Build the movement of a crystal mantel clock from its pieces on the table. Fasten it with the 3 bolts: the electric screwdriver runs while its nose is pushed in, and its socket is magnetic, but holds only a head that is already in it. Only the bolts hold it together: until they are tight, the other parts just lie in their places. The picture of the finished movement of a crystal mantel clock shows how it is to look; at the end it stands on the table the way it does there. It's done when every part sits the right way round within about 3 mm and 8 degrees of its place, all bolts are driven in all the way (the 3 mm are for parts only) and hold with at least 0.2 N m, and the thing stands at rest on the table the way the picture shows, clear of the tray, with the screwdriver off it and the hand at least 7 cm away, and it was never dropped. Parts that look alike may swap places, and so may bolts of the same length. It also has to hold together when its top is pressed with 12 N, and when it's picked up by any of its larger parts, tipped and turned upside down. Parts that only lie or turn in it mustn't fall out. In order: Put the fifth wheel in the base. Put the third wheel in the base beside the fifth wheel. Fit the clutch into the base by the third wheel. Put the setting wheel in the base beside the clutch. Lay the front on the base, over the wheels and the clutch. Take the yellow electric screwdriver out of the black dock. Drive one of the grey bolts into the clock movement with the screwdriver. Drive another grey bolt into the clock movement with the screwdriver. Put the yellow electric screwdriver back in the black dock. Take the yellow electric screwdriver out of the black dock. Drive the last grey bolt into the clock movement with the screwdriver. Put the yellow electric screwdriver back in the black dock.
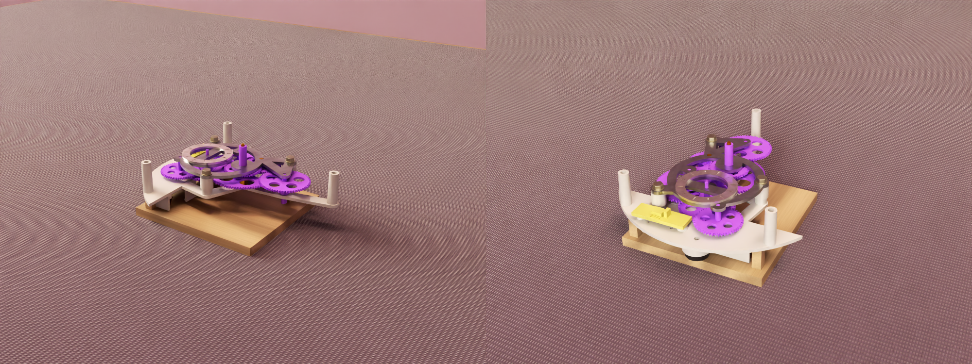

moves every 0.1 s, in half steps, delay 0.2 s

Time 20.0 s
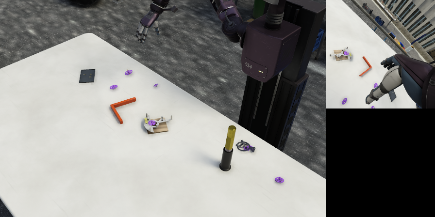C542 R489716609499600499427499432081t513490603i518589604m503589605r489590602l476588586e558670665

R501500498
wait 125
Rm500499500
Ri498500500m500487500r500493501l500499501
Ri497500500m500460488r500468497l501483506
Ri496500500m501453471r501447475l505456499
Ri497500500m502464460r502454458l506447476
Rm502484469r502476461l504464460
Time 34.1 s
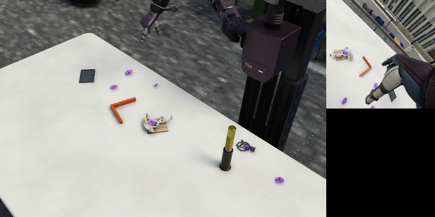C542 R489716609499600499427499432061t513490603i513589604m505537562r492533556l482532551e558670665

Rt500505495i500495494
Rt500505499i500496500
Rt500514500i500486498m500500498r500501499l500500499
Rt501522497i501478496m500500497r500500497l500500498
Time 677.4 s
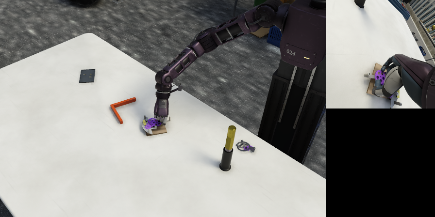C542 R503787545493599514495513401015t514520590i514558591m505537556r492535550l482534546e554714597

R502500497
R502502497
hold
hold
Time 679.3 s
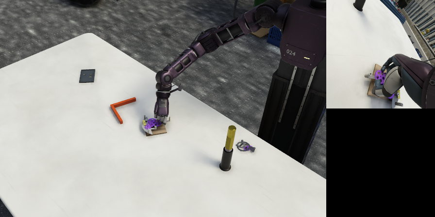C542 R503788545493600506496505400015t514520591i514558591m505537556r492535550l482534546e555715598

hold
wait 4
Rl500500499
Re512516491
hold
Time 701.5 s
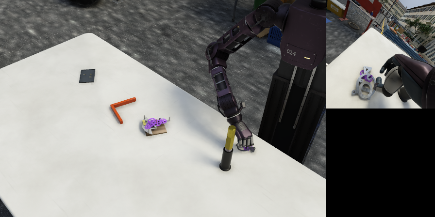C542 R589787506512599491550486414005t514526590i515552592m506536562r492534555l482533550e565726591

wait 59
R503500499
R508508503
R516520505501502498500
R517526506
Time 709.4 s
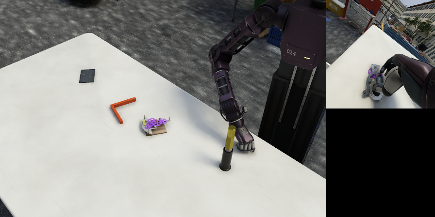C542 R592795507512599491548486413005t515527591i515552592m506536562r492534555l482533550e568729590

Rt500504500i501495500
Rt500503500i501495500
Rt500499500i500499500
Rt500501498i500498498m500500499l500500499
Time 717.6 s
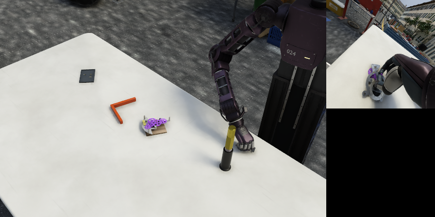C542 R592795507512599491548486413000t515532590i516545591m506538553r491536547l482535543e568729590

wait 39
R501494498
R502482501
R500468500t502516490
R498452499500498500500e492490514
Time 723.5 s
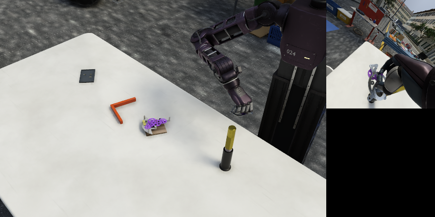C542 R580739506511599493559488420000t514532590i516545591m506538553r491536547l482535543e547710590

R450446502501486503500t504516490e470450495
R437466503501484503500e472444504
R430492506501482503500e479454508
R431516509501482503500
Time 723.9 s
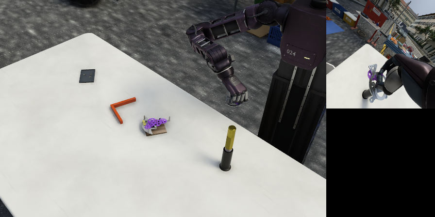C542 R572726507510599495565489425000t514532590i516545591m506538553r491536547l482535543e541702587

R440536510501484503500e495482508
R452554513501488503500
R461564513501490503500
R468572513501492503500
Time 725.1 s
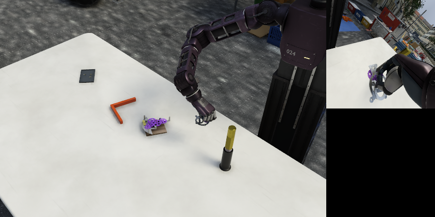C542 R546759513508600497580492441000t514532590i516545591m506538553r491536547l482535543e542703587

R487538506499496502500
R490530505
R493522503
R496512502
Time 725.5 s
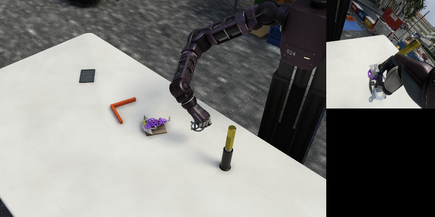C542 R542768515507600497582492443000t514532590i516544591m506538553r491536547l482535543e543706584

hold
hold
hold
hold
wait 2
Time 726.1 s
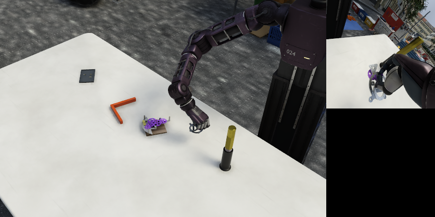C542 R542771515507600497582493444000t514532590i516544591m506538553r491536547l482535543e544708583

hold
hold
hold
Ri503486490
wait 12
Rt505516490
hold
hold
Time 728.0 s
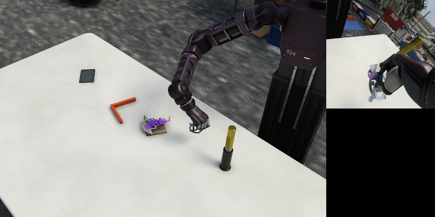C542 R542771515507600497582493444000t514532590i516545591m506538553r491536547l482535543e544708583

hold
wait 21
Rt506516490
hold
hold
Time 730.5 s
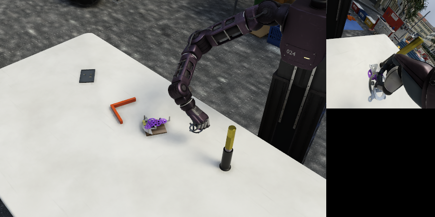C542 R542771515507600497582493444000t514532590i516545591m506538553r491536547l482535543e544708583

hold
hold
hold
hold
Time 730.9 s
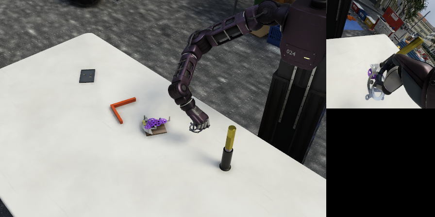C542 R542771515507600497582493444000t517532590i516545591m506538553r491536547l482535543e544708583

Rt503516490
hold
hold
hold
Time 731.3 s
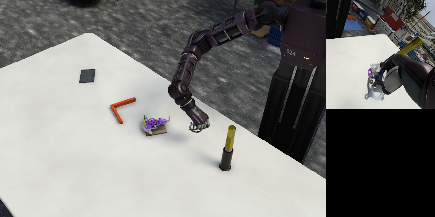C542 R542771515507600497582493444000t517532590i516545591m506538553r491536547l482535543e544708583

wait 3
B499497502
B496491506
B493484512
B490477517
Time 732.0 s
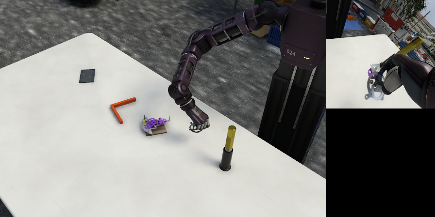C542 R541770515507600497582493444000t517532590i516545591m506538553r491536547l482535543e543708584

Rt502516490 B487470522
B485463526
B483457530
B481452534
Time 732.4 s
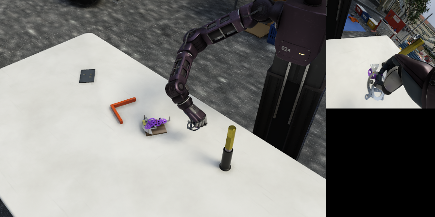C542 R539771519507600497585493448000t517532590i516545591m506538553r491536547l482535543e537708587

B479448538
B477444541
B477442541
B476440543
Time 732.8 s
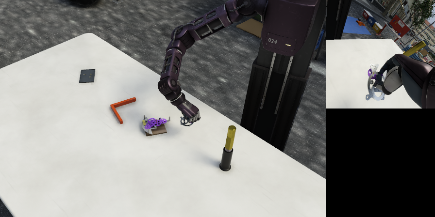C542 R532771527507600498590493457000t516532590i516545592m506538553r491536547l482535543e523708595

B476439544
B476439543
Ri503486489 B476440543
B477442542
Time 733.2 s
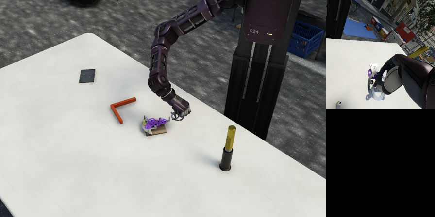C542 R522771536508600499595493469000t516532590i516545592m506538553r491536547l482535543e505708602

B478445539
B479448537
B481453534
B482457531
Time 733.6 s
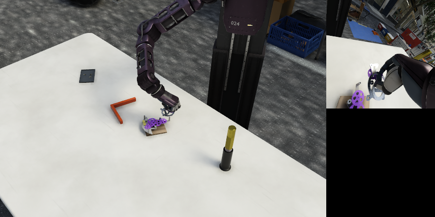C542 R511770543508600500598493481000t516532590i516545591m506538553r491536547l482535543e486708607

B485464526
B488470522
B490477517
Rt502516490 B493484511
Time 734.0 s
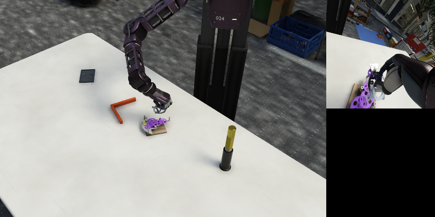C542 R502771548508600501599492490000t516532590i516545591m506538553r491536547l482535543e472708609

B497492505
hold
hold
hold
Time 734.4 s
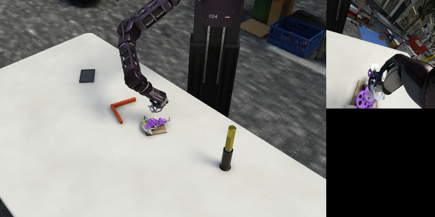C542 R499770549508600501600492494000t516532590i516545591m506538553r491536547l482535543e466708609

hold
hold
hold
hold
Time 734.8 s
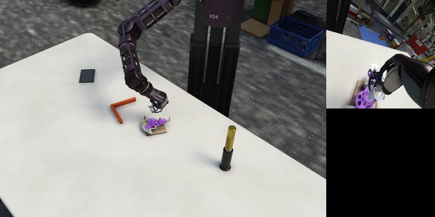C542 R499771549508600501600493494000t516532590i516545591m506538553r491536547l482535543e466708609

hold
hold
hold
hold
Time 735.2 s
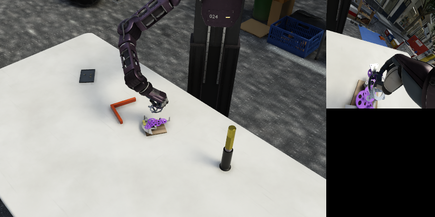C542 R499771549508600501600493494000t516532590i516545591m506538553r491536547l482535543e466708609

hold
hold
Rt501516490
hold
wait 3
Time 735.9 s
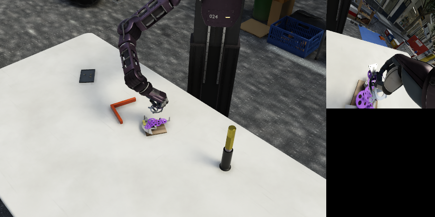C542 R499771549508600501600493494000t516532590i516545591m506538553r491536547l482535543e466708609

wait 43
Ri503485489
hold
hold
hold
hold
hold
hold
hold
hold
hold
R501500498499504502500
R497504493496510502500
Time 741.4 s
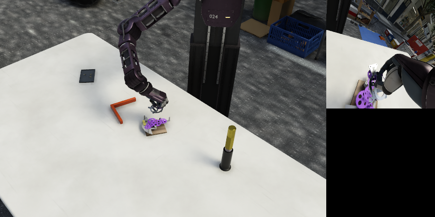C542 R499771549508600501600493494000t516532590i516545591m506538553r491536547l482535543e466708609

R495506490496516502500
R492508486493522503500
R492508483492526505500
R490508482492526505500
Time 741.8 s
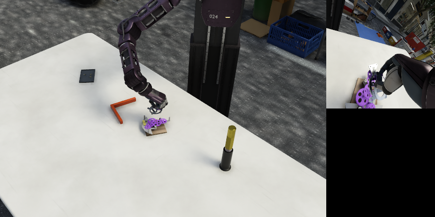C542 R498772547506600499599494486000t516532590i516545591m506538553r491536547l482535543e466708610

R490510482492526505500
R492514483492526505500
R494520487492522505500
R496528491493514503500
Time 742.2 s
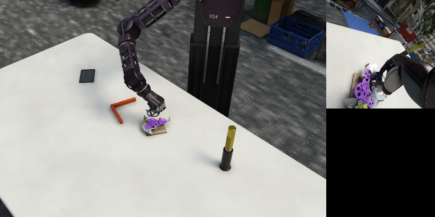C542 R496774544503600493595495469000t516532590i516545591m506538553r491536547l482535543e465708612

R500530496496508502500
R501526498
R502518501
hold
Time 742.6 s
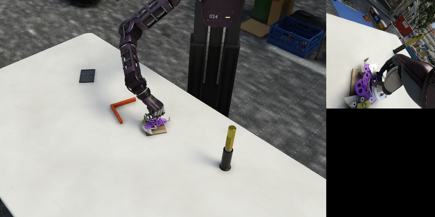C542 R495779542500599489592496460000t516532590i516545591m506538553r491536547l482535543e467710613

hold
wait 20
Rt501515491
hold
hold
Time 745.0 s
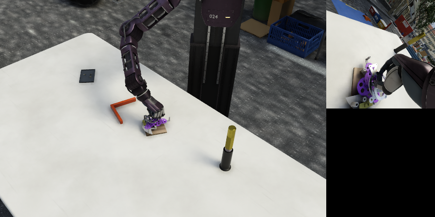C542 R495781542500599489592496460000t515532590i516544591m506538553r491536547l482535543e468712613

Ri503485488
hold
hold
hold
hold
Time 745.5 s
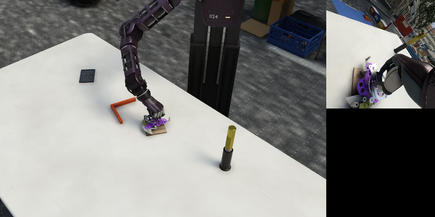C542 R495781542500599489592496460000t515532590i516544591m506538553r491536547l482535543e468712613

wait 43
R503500499
R503502499502502501500
R503502499502504504500
R504504500
hold
R502504501
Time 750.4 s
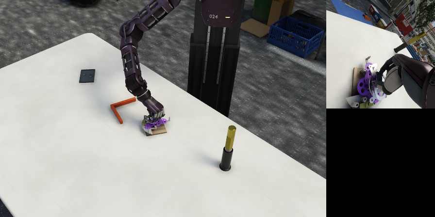C542 R495781542499600490591497459000t515532590i516544591m506538553r491536547l482535543e468712613

hold
R502502501
R503502502
hold
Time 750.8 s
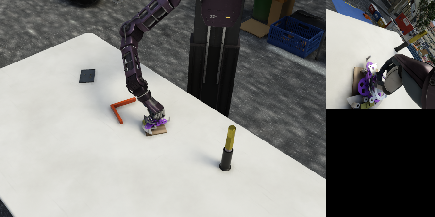C542 R495782542498600490591498459000t515532590i516544591m506538553r491536547l482535543e468712613

R502502501
R503502499
R503504499
R501504498
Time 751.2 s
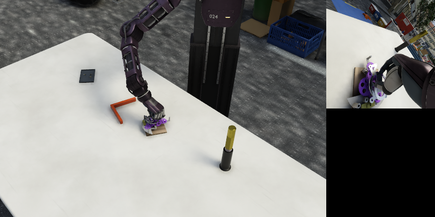C542 R495783542498600490591498459000t515532590i516544591m506538553r491536547l482535543e468712613

R500504500
R500504500
R502504501
R502504501
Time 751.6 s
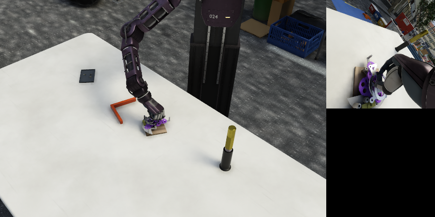C542 R495784542498600490591498459000t515532590i516544591m506538553r491536547l482535543e469713613

R502504501
R502504501
hold
hold
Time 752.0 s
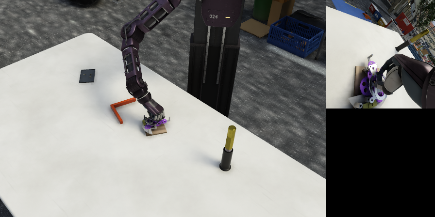C542 R495785542498600490591498459000t515532590i516544591m506538553r491536547l482535543e469713613

R502498501
hold
hold
hold
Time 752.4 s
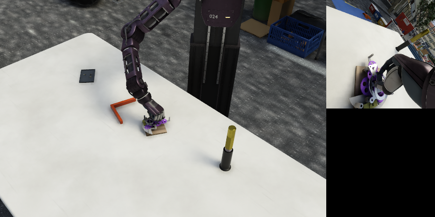C542 R495785542498600490591498459000t515532590i516544591m506538553r491536547l482535543e469713613

hold
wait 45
R502500501500502500500
R503500499501502498500
R503500499502504497500
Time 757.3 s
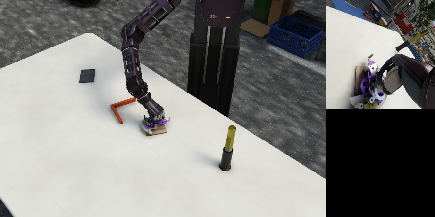C542 R495785542498600490591498459000t515532590i516544591m506538553r491536547l482535543e469713613

R501502498501504498500
R502504501500504500500
R502504501
hold
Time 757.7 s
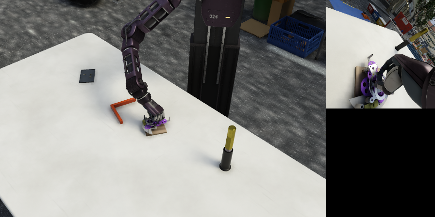C542 R495785542499600491590497457000t515532590i516544591m506538553r491536547l482535543e469714613

R502502501
hold
R503502499500498500500
R503502499500494500500
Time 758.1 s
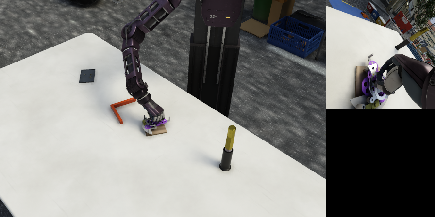C542 R495786542499600491590497456000t515532590i516545591m506538553r491536547l482535543e470714613

R503502499500492500500
R503500499500492500500i503485488
R502498501500494500500
hold
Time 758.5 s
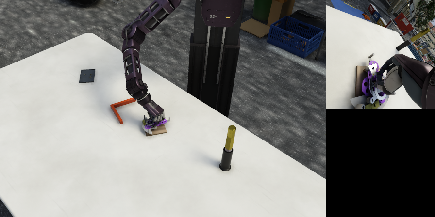C542 R495786542500600491591497459000t515532590i516544591m506538553r491536547l482535543e470714612

R501500498500502500500
R501500498500506500500
R500500500
hold
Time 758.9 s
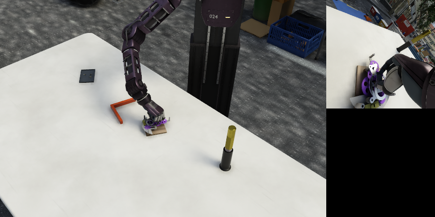C542 R495786542500600491592497461000t515532590i516544591m506538553r491536547l482535543e470715612

R502500501
hold
R502500501
hold
hold
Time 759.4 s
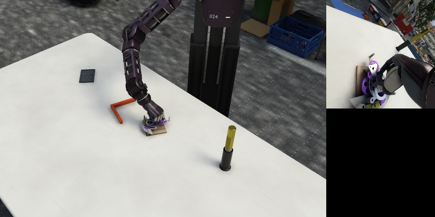C542 R495787542500600491591496459000t515532590i516544591m506538553r491536547l482535543e470715612

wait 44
Rt502515491
hold
hold
hold
hold
hold
hold
hold
hold
hold
hold
hold
hold
hold
Rt502514492i503486489
R501500498502500501500t501511495i502489492
R501502498503500499500t501508496i502491493
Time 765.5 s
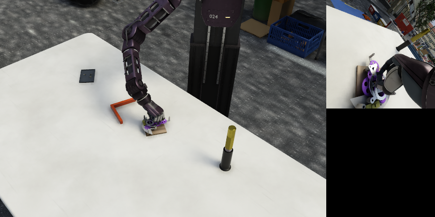C542 R495787542500600491591496459000t515532590i516544591m506538553r491536547l482535543e470715612

R503502499503500499500t501506497i502493494
Rt500505498i501494496
Rt500504498i501495496
R502498501
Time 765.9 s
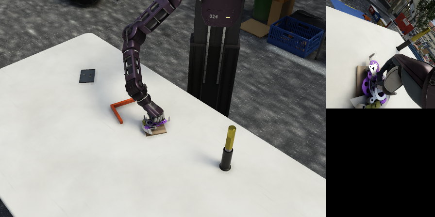C542 R495787542500600493591497459000t515532591i516544591m506538553r491536547l482535543e471715611

Ri501495497
hold
hold
hold
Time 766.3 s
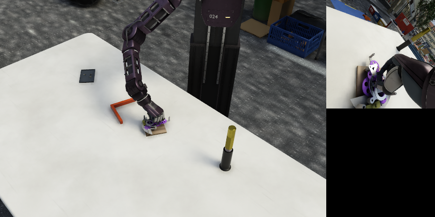C542 R495787542500600493591497459000t515532591i516544591m506538553r491536547l482535543e471715611

hold
Rt501503499i501496498
hold
Rm500499501r500500501l501499501
R502500501500498500500t500503499i500497498
R502500501500496500500m500499502
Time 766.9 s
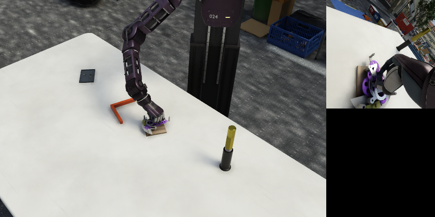C542 R495787542500600493591497459000t515531591i516544591m506538553r491536547l482535543e471715611

R502502501500494500500l500500501
Rr500499501
hold
R503502499500502500500
